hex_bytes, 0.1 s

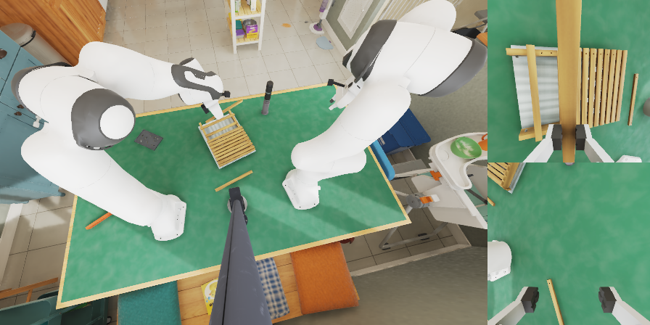R 479 706 617, -47 87 -15, 39 35 85, 70. L -142 718 561, 30 94 -16, 44 -29 -85, 14. Camera 887, 0 93 36, 100 0 0

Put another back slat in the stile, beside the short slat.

6DD7FF82381A73F79121878E7E88788B677880EFEB
